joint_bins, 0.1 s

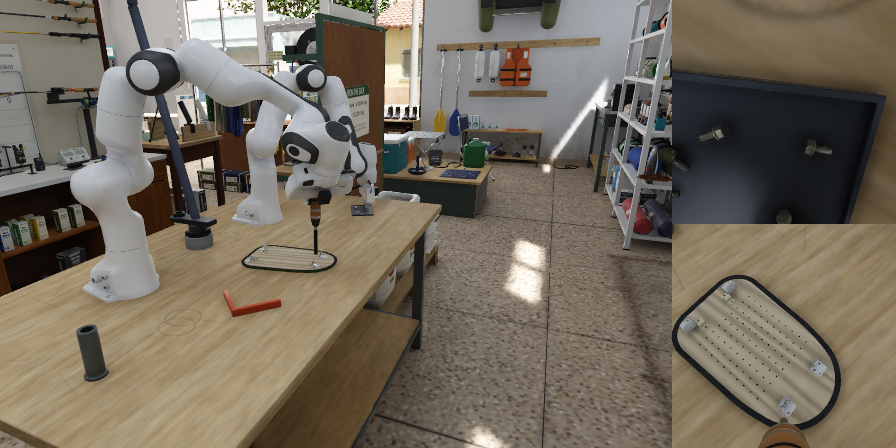R joints 10 17 17 113 30 69 53, 511 -37 234, -46 38 -80, 66 75 -2, 33. L joints -43 27 0 141 0 13 -12, 401 678 16, 0 0 -100, -53 85 0, 2. Camera 1134 -1221 605, -40 86 -32, 91 42 -2

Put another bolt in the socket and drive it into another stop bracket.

128 128 128 128 128 128 128 73 128 128 128 128 128 128 128 14
